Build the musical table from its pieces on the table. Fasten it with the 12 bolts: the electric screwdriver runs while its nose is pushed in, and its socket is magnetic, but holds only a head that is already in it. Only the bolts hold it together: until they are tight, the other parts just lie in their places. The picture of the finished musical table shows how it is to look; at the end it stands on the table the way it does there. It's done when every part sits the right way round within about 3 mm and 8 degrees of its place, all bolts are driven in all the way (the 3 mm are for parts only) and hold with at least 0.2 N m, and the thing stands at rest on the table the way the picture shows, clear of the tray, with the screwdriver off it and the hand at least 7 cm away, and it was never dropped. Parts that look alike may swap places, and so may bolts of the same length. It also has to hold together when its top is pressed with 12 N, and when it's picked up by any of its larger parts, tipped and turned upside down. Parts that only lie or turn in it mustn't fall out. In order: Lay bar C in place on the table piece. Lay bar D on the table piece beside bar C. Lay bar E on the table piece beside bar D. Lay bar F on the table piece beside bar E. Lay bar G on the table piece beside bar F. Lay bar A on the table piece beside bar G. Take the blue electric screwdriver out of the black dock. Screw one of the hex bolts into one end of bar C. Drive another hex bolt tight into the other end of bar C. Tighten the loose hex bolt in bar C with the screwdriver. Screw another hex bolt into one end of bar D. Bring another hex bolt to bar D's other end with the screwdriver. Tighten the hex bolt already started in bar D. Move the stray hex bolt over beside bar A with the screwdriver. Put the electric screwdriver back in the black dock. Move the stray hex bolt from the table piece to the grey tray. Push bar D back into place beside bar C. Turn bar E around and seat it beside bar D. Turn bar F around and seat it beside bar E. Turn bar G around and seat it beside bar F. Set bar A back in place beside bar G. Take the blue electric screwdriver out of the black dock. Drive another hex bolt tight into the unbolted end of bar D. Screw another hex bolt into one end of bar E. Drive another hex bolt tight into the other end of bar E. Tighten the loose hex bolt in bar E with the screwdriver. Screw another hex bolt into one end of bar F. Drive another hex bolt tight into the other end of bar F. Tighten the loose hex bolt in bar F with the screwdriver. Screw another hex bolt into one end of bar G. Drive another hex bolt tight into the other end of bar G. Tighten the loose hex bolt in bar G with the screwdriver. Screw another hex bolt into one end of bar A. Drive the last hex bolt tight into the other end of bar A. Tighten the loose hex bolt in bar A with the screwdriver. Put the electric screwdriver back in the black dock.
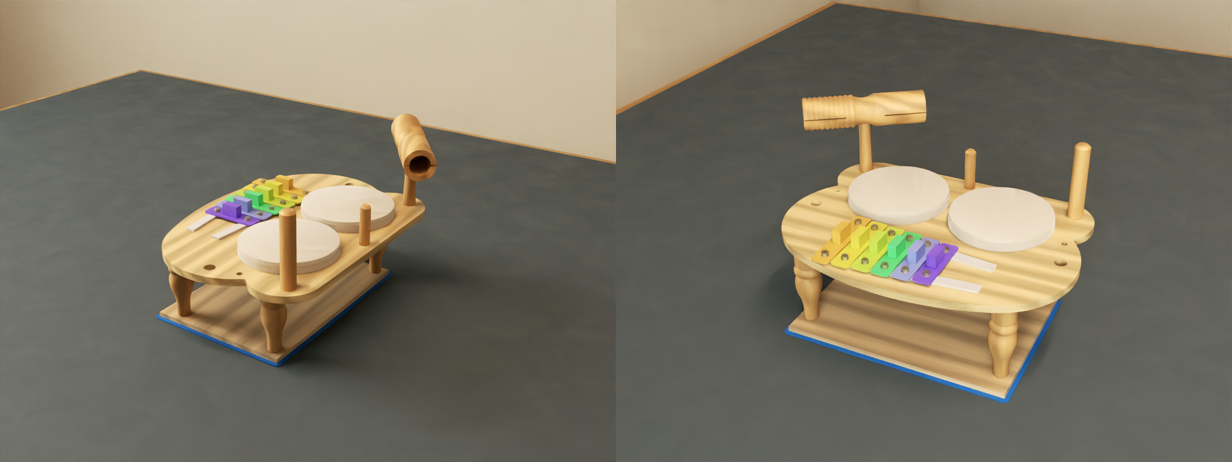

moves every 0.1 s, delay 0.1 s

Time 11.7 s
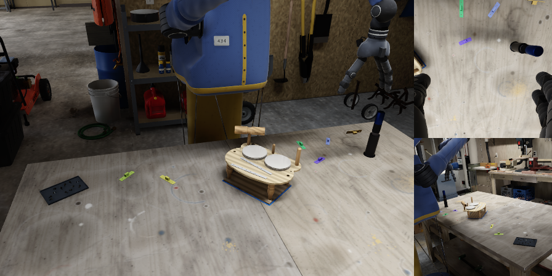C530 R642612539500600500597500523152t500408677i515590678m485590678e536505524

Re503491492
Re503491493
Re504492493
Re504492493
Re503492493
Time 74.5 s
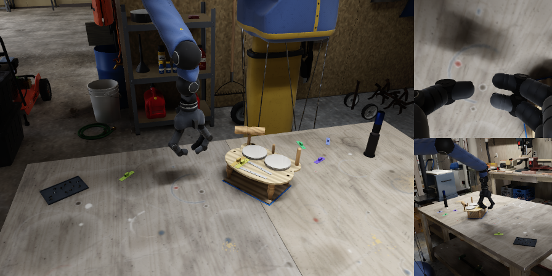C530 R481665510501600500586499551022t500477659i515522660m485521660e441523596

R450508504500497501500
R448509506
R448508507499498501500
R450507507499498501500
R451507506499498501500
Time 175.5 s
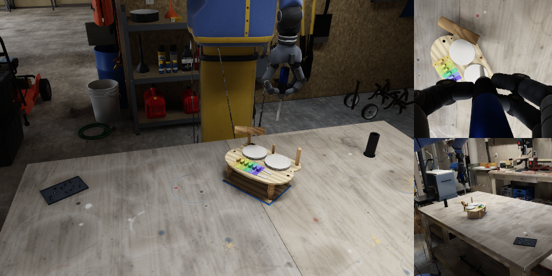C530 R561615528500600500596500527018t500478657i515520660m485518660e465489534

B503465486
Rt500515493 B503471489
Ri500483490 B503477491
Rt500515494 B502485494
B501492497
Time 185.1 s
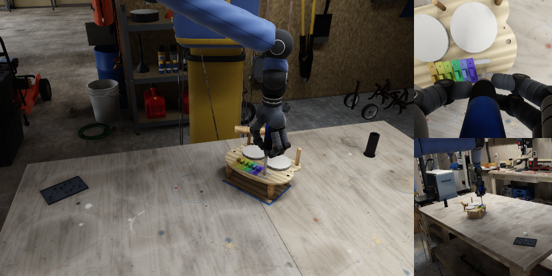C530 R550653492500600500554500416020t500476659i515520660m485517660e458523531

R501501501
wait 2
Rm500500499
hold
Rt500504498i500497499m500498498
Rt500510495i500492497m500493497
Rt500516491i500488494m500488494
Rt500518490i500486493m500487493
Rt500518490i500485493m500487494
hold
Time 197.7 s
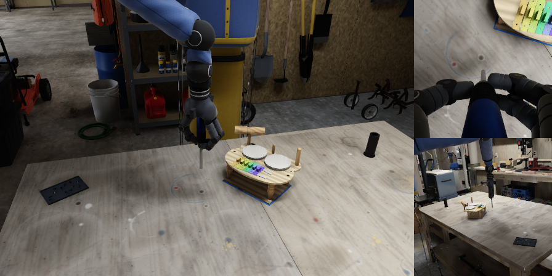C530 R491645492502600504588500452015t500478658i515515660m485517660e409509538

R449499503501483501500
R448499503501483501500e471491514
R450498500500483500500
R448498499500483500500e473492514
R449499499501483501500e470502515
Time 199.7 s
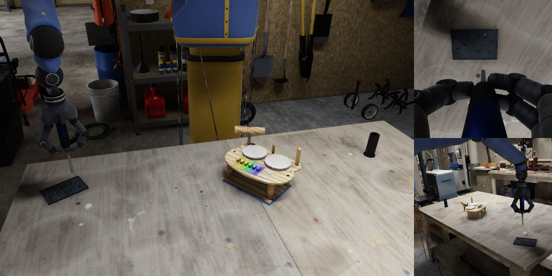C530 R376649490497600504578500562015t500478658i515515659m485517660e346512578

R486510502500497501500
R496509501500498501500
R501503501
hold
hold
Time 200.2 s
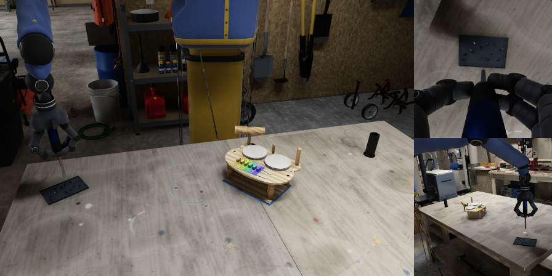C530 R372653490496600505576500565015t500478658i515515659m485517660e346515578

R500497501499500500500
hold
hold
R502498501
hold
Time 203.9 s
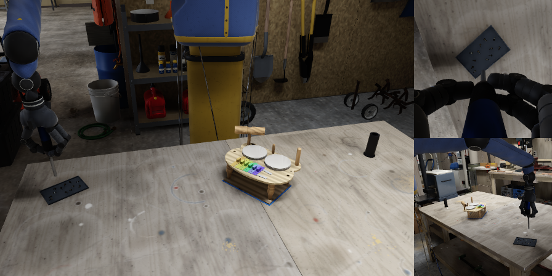C530 R366652489500600506599500488015t500478658i515515659m485517660e343521581

R498501500499527500500e500509500
R498501500500527500500
R499502500500526500500
R498504501500526500500
R497501500499527500500
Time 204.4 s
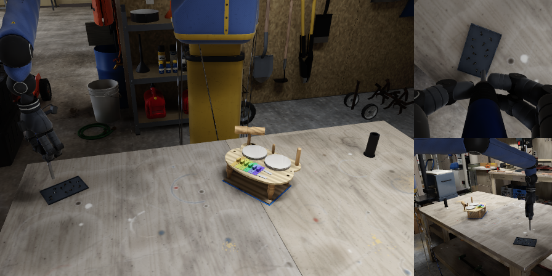C530 R364655488503600505580501441015t500478658i515515659m485517660e342525583

R497502501499527500500
R498502500500526500500e499508500
R498502500500527500500
R498501500500527500500
R497500500500527500500
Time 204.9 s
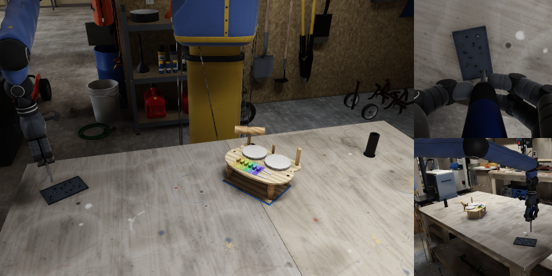C530 R362657488505600503540500409015t500478658i515515659m485517660e341530585

R498503500500526500500
R497503500500527500500
R497502499499527500500e500508500
R497503499499527500500
R498503499499527500500
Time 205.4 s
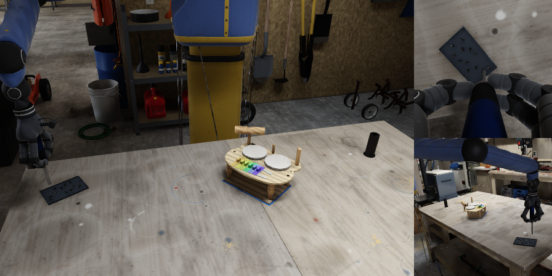C530 R360660487506600500490501401015t500478658i515515659m485517660e339534588

R497505500500525500500
R497505500500522500500
R498506500500517500500
R499507501500509501500
R500506501499504501500
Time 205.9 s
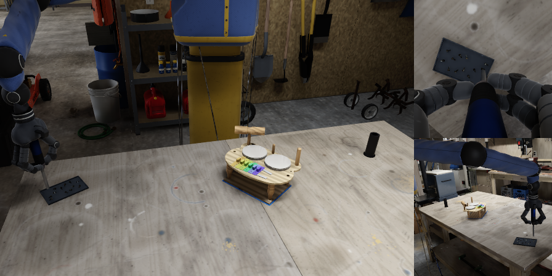C530 R358664486506600498448501414015t500478658i515515659m485517660e339539589

R501502502
R501499502500500500500
hold
hold
R501497501
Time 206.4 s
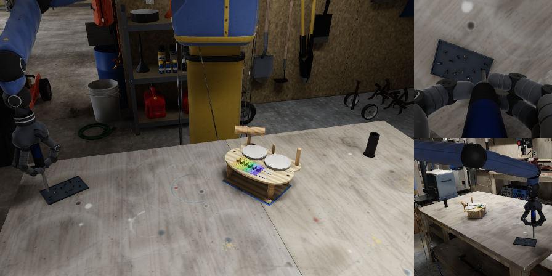C530 R358666486505600497445501416015t500478658i515515659m485517660e339541589

hold
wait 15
R502499500
R504500498
R504501498
R504501499
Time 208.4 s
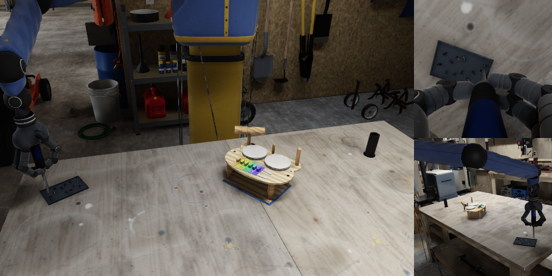C530 R359667485505600497445501416015t500478658i515515659m485517660e340541589

R503501499
R503501499
R503502499
R503502499
R502502500
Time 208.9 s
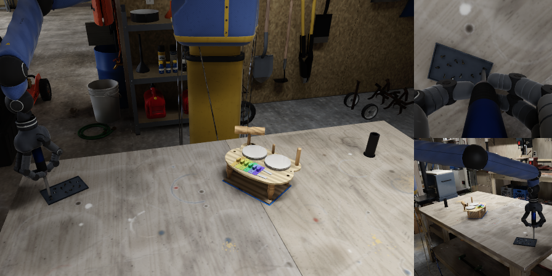C530 R360669484505600497445501416015t500478658i515515659m485517660e341542587

R502502501
R502502501
R502501501
R501500501m500484491
R501499501
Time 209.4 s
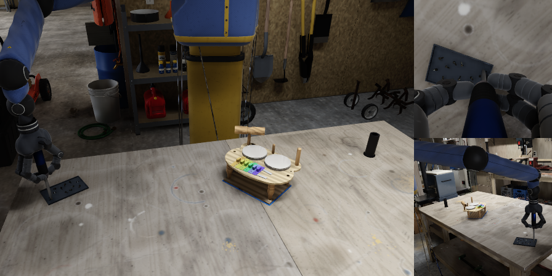C530 R360672483505600497445501416015t500478658i515515659m485517660e342544586

R501499501
R501499501
R502499501
R502499501
R501499501
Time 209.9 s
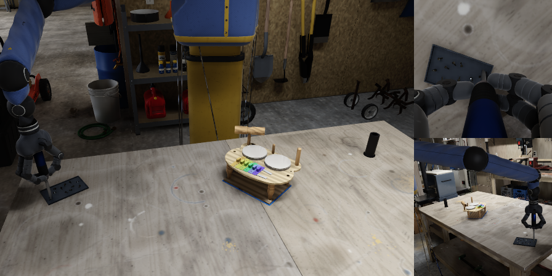C530 R360673483505600497445501416015t500478658i515515659m485517660e342544586

hold
R501497501
hold
hold
hold
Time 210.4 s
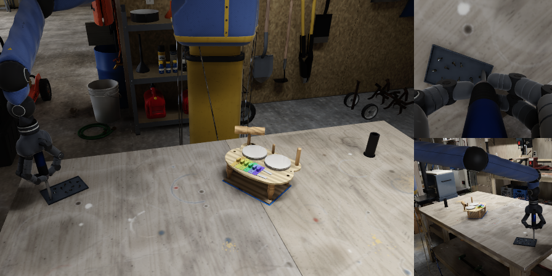C530 R360673483505600497445501416015t500478658i515515659m485517660e342544586

hold
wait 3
R501498502
R501499502
R502499501500499500500
R503499501500497500500
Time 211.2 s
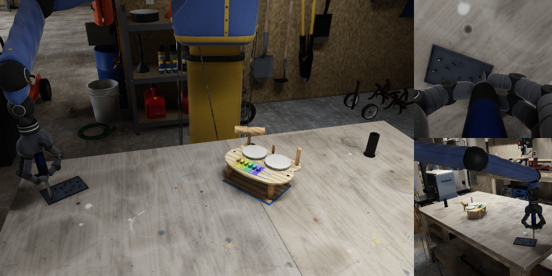C530 R360673483505600497446501416015t500478658i515515659m485517660e342545586

R504499501500492500500
R504499501500486500500
R504499501500481500500
R503500500500478500500
R502499499500476500500
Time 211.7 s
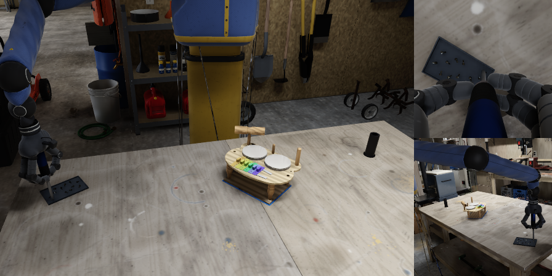C530 R362673483506600498467500405015t500478658i515515659m485517659e343544585

R501499497500475500500
R501498497500479500500e511496486
R501497497500486500500
R500497497500493500500
R499497496
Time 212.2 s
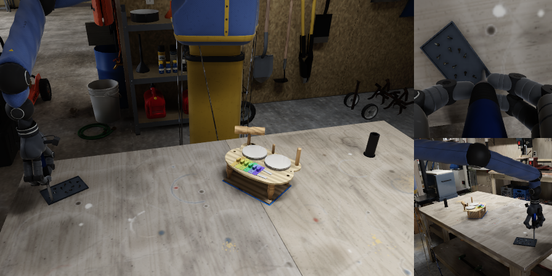C530 R362673482506600501503501400015t500478658i515515659m485517659e346541580

R498497496
R498497498
R499497499
hold
hold
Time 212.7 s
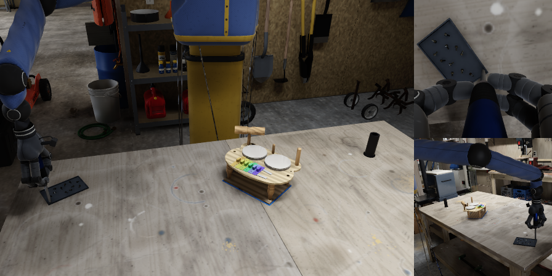C530 R360673480506600501504501400015t500478658i515515659m485516659e348541579

hold
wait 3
R502494502499503501500
R502489503499507501500
R502489504500513500500
R502493503500519500500
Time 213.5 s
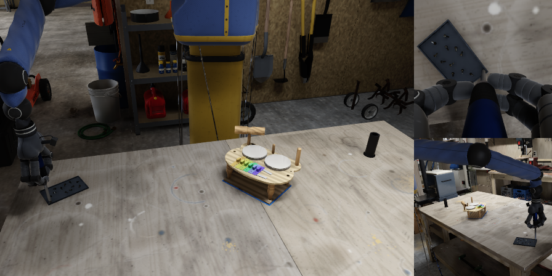C530 R361671480505600500499500400015t500478658i515515659m485517659e347541580

R503496504500523500500
R503496504500525500500
R501497504500525500500e498506503
R501497504500525499500
R502497504500526499500
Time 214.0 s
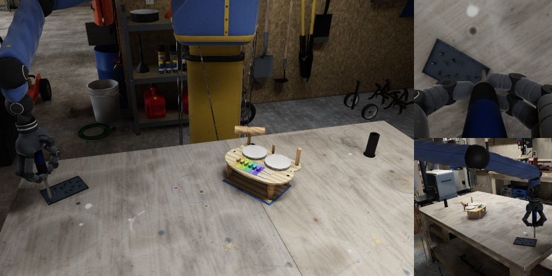C530 R361670481505600498453501412015t500478658i515515659m485517659e343543585

R502496504500525500500
R500498506498524499500
R499498508495523496500e486506520
R496498514491521493500
R495498519486519491500
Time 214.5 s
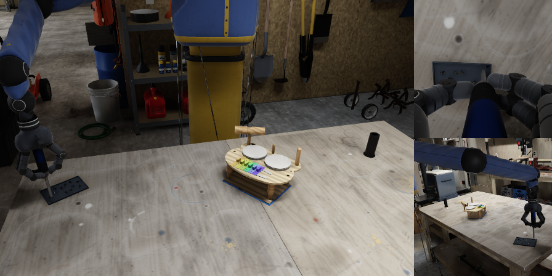C530 R361670483506600492420501440015t500478658i515515659m485517659e339546592

R495500521483517491500
R497501520482516492500
R500501514486512494500e481509547
R501500509491507496500e490515532
R502500506493505497500e495519525
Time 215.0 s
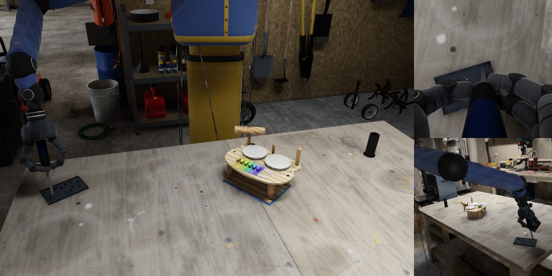C530 R359670491513592464405500467015t500478658i515515659m485517659e323548621

R502500506494504498500e497519523
R501500507494504498500e498519522
R501500507494505498500e499519521
R501499507494505499500e499518520
R503500506494505499500e500518520
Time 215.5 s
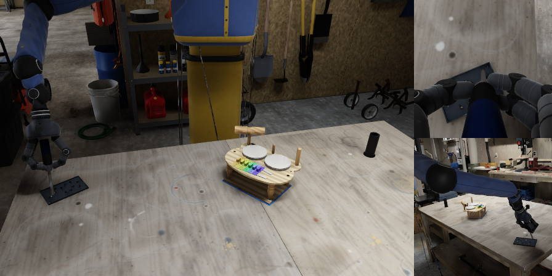C530 R359671494512587453403501477015t500478658i515515659m485516659e321558634

R504501506494505499500e501518520
R503501506494505499500e501517520
R504501507493506499500e501516520
R503501507493506499500e501513519
R504501508493506499500e501511517
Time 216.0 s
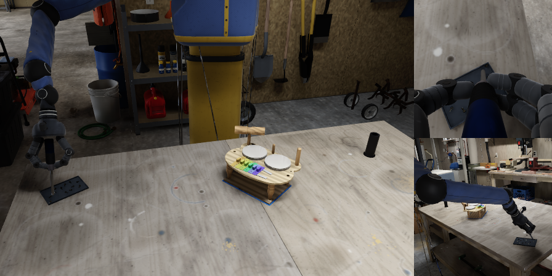C530 R360673497509581443401501486015t500478658i515515659m485516659e321566646

R505503509491508500500
R508505510488511500500
R510507511485513500500
R512508512483514501500
R514509512482515502500
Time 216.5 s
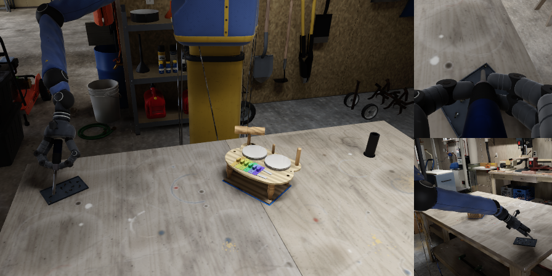C530 R362676500498569428400501504015t500478658i515515659m485516659e321571656

R514509510483515503500i500487493e524553518
R515511509484515504500e535568519
R514513509484515505500
R513512506485515506500
R512511504486514506500
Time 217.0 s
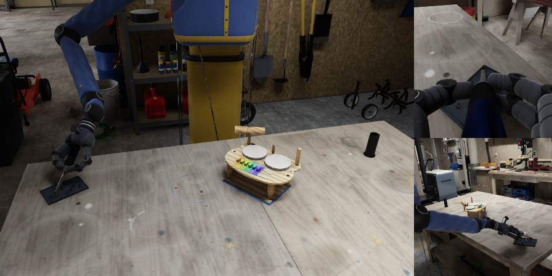C530 R369681505474545415405501530015t500478658i515515659m485516659e334597665

R511510503489511505500
R508505501493507504500m500485492
R505502500496504503500
hold
hold
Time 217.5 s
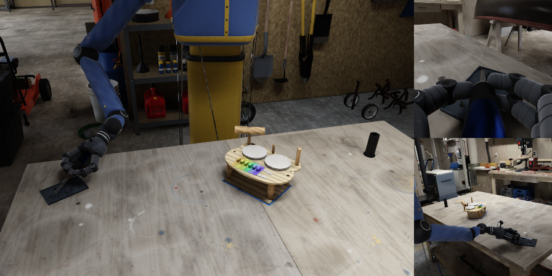C530 R372686506457529415411500545015t500478658i515515659m485516659e351618665

hold
hold
hold
hold
hold
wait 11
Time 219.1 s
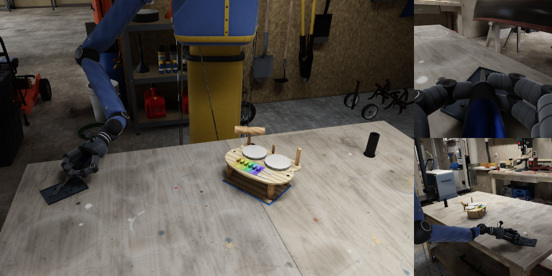C530 R372686506457529415411500545015t500478658i515515659m485516659e351619664

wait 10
R501498499
R500498497
R500499496
R501500496
R501500497
R501500499e499499496
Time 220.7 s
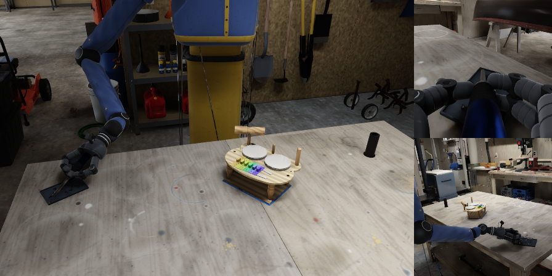C530 R372686504457528415411500545015t500478658i515515659m485516659e352619663

R501500500
R501500501
R501500502
R501500502
hold
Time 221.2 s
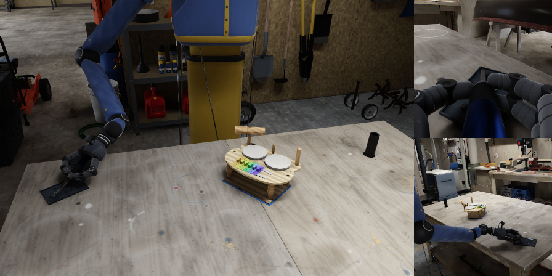C530 R371687503457528415411500545015t500478658i515515659m485516659e352620662

R502499501
R502500501
hold
R501499501
R500499501
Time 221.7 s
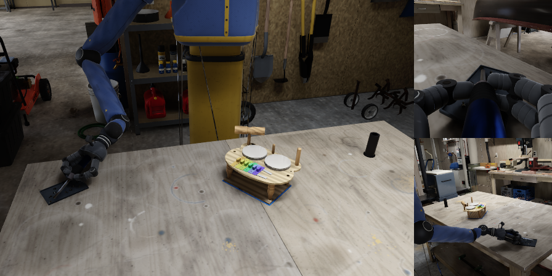C530 R372688504457528415411500545015t500478658i515515659m485516659e353620662

hold
R501499501
hold
hold
hold
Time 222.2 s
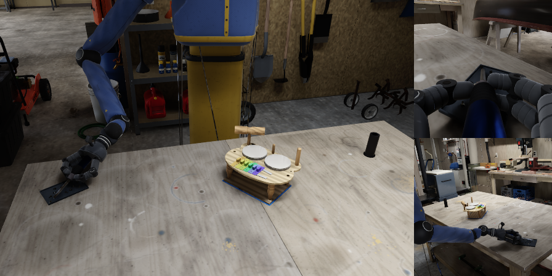C530 R372689504457528414411500545015t500478658i515515659m485516659e353620662

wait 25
R500498499
R499499497
R499499497501500499500
R499498497
R499498497
R499498497
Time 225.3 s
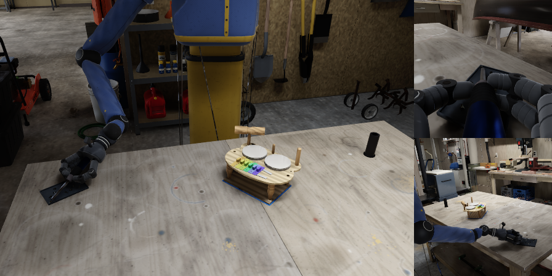C530 R371689502457529415411501545014t500478658i515515659m485516659e353620662

R499499498
R499499498
R499499497
R499498496
R500498496
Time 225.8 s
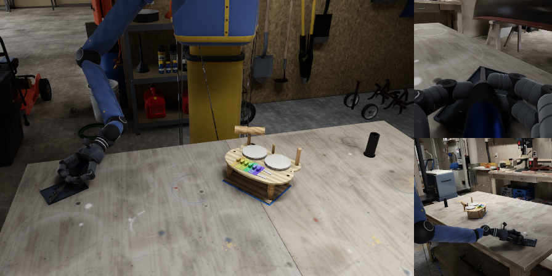C530 R370689500457529415411501545014t500479658i515515659m485516659e353620661

hold
R501498497
R501498497
R501498497
hold
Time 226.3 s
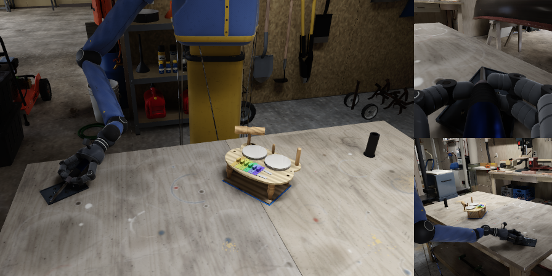C530 R370689499457529415411501545014t500479658i515515659m485516659e354621660

R501498497
hold
R501499497
hold
R500499497
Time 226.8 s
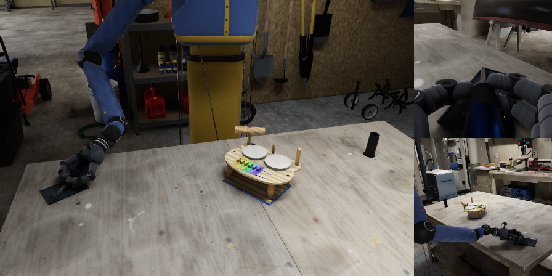C530 R371689499456529415411501546014t500479658i515515659m485516659e355622659

R498499497e497497495
R498500497
R499500496
hold
hold
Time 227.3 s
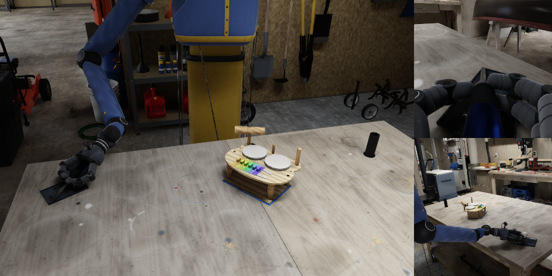C530 R371690498456529415411501546014t500479658i515515659m485516659e355622659

R499499497
hold
hold
hold
hold
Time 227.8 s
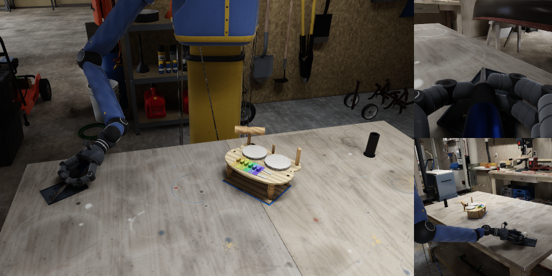C530 R371690498456529415411501546014t500479658i515515659m485516659e355622659

hold
Ri500487494
hold
R499499498
R500499499
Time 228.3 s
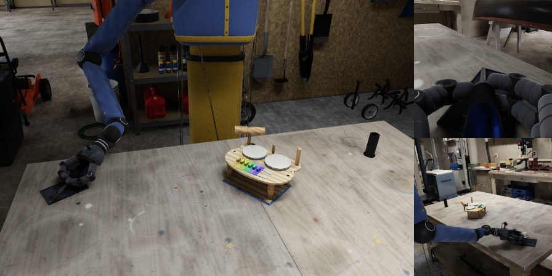C530 R371690498456528415411501546014t500479658i515515659m485516659e355622659

R500498501
R501496504
R500493510
R500491515501500500500
R500491515e491492507
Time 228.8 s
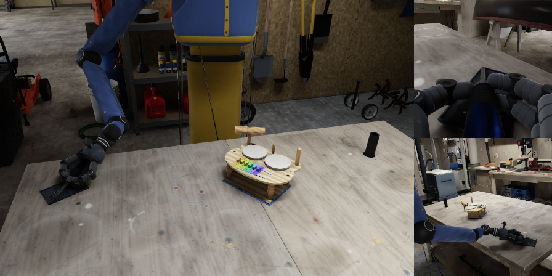C530 R371689501457529415411501546014t500479658i515515659m485516659e354621661

R500494512
R500495506
hold
hold
hold
hold
